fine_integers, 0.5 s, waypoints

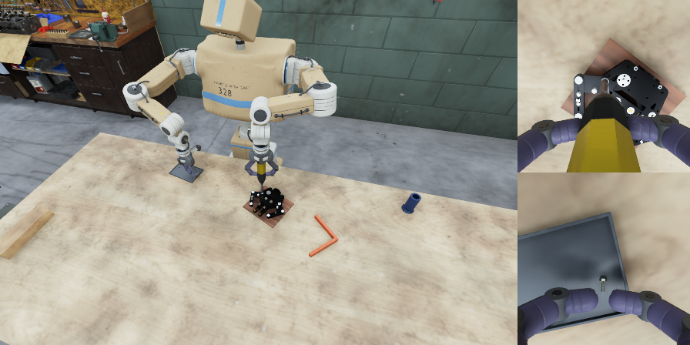R 364 -183 19, 0 0 -100, 47 89 0, 8, tips 0 -13 130, 0 12 131. L 396 186 147, 1 -3 -100, -26 97 -3, 28, tips 0 23 130, 0 -21 130. Base. Camera 1049 408 916, -64 -23 -73, -29 96 -5
36416,-18298,1865,-7532,-30498,10,764,0,-1255,12985,0,1168,13068,39554,18550,14746,-4101,31117,-486,2793,0,2321,12954,0,-2132,12989,0,0,0

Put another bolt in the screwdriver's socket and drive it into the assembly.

36424,-18188,1980,-7531,-30501,9,756,0,-1172,12997,0,1118,13078,38682,21610,14532,-4029,30376,-4888,1281,0,795,12298,0,315,11540,1,-25,-2
